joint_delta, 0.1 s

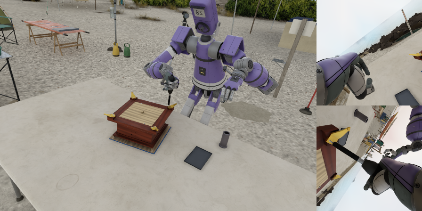R joints 69 27 -52 112 22 -33 -60, 591 54 289, 98 16 -9, -17 98 -5, 0, tips 12 51 117, 20 32 117, 7 40 71, -10 38 69. L joints 66 63 -17 109 48 -71 31, 582 368 323, 34 2 -94, -94 -8 -34, 3, tips 18 -34 106, 18 -60 108, 6 -44 74, -10 -40 66. Torso joints 424. Base. Camera 1449 624 763, -71 -51 -49, -61 79 7

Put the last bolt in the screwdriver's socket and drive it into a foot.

R499498498497500500500500t517518490i502491494m500500497r500501496 L500500500500500500500501t500500500i500500500m500500500r500500500 B500500500
